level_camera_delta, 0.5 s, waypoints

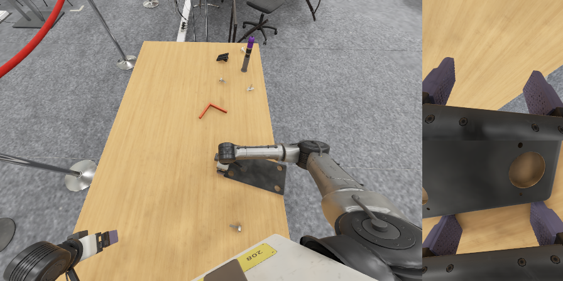R 64 740 195, -1 100 0, -30 0 -95, 94. L -376 567 -124, 0 100 0, -92 0 -40, 94. Base. Head -24 66. Camera 1513, 0 91 41, 100 0 0

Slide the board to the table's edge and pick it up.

R526500486500496499500 L501500499 B500500500
